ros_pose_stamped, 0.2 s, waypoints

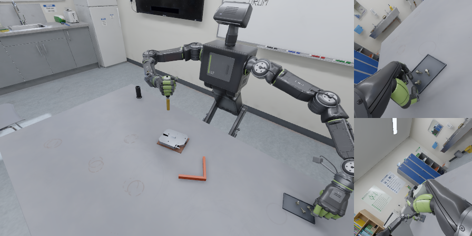R 470 -1 379, -41 90 14, 91 39 13, 0, tips 35 61 105, 20 35 74, 6 35 74, -9 31 69, -20 30 65. L 403 676 17, 3 -1 -100, -100 9 -3, 10, tips 18 -29 107, 18 -65 108, 6 -43 74, -10 -40 66, -21 -39 59. Base. Camera 993 422 714, -60 -50 -63, -65 76 2
right_pose: {position: {x: 0.4704, y: -0.0015, z: 0.3785}, orientation: {x: -0.317, y: -0.572, z: -0.451, w: 0.608}}
right_gripper: {position: 0.0000}
right_thumb: {thumb_x: 0.0346, thumb_y: 0.0608, thumb_z: 0.1051}
right_index: {index_x: 0.0196, index_y: 0.0355, index_z: 0.0744}
right_middle: {middle_x: 0.0055, middle_y: 0.0351, middle_z: 0.0738}
right_ring: {ring_x: -0.0089, ring_y: 0.0305, ring_z: 0.0687}
right_little: {little_x: -0.0203, little_y: 0.0300, little_z: 0.0647}
left_pose: {position: {x: 0.4028, y: 0.6761, z: 0.0173}, orientation: {x: -0.676, y: 0.737, z: -0.012, w: 0.008}}
left_gripper: {position: 0.0098}
left_thumb: {thumb_x: 0.0175, thumb_y: -0.0292, thumb_z: 0.1067}
left_index: {index_x: 0.0180, index_y: -0.0647, index_z: 0.1080}
left_middle: {middle_x: 0.0063, middle_y: -0.0433, middle_z: 0.0743}
left_ring: {ring_x: -0.0099, ring_y: -0.0400, ring_z: 0.0659}
left_little: {little_x: -0.0210, little_y: -0.0389, little_z: 0.0594}
base: {forward: 0.0000, left: 0.0000, turn_left: 0.000}

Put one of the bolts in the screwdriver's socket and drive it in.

right_pose: {position: {x: 0.4815, y: 0.0400, z: 0.3857}, orientation: {x: -0.298, y: -0.586, z: -0.428, w: 0.620}}
right_thumb: {thumb_x: 0.0335, thumb_y: 0.0728, thumb_z: 0.0970}
right_index: {index_x: 0.0199, index_y: 0.0424, index_z: 0.0522}
right_middle: {middle_x: 0.0045, middle_y: 0.0406, middle_z: 0.0503}
right_ring: {ring_x: -0.0090, ring_y: 0.0417, ring_z: 0.0457}
right_little: {little_x: -0.0223, little_y: 0.0387, little_z: 0.0444}
left_pose: {position: {x: 0.4025, y: 0.6761, z: 0.0174}, orientation: {x: -0.675, y: 0.737, z: -0.012, w: 0.008}}
left_thumb: {thumb_x: 0.0176, thumb_y: -0.0292, thumb_z: 0.1070}
left_index: {index_x: 0.0180, index_y: -0.0648, index_z: 0.1081}
left_middle: {middle_x: 0.0063, middle_y: -0.0435, middle_z: 0.0740}
left_ring: {ring_x: -0.0099, ring_y: -0.0402, ring_z: 0.0657}
left_little: {little_x: -0.0209, little_y: -0.0389, little_z: 0.0591}
base: {forward: 0.0000, left: -0.0002, turn_left: 0.000}
